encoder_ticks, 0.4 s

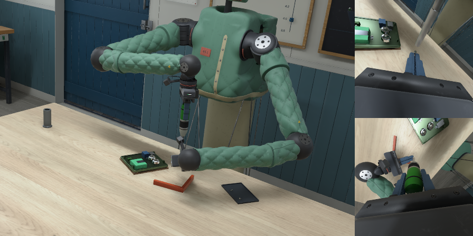R joints 80 13 -80 105 82 -99 -42, 641 174 283, -1 0 -100, -74 -67 0, 36. L joints 40 41 -52 91 117 -102 91, 649 187 81, -68 -57 -46, -68 73 10, 2. Torso joints 719. Base. Camera 2083 1066 898, -79 -51 -35, -57 82 9
2953,2190,1138,3239,2981,916,1574,36,2507,2519,1460,3083,3378,887,3082,2,719,0,0,2048

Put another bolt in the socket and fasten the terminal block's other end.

2947,2189,1133,3236,2974,921,1572,26,2507,2519,1460,3083,3377,887,3082,0,719,0,0,2048
